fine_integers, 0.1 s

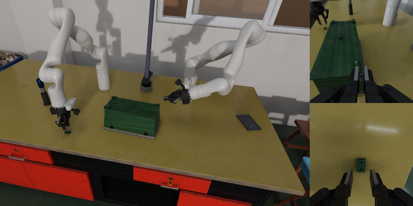R 592 -337 63, 0 0 -100, 99 13 0, 30. L 387 203 198, -15 -88 -46, -99 16 0, 6. Camera 1310 262 809, -81 -11 -58, -17 98 5
59236,-33728,6286,20678,23595,22,3000,38720,20268,19823,14009,-16522,8489,588

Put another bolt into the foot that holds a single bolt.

59236,-33736,6284,20679,23598,31,2998,39199,17331,19461,13727,-16060,8866,0
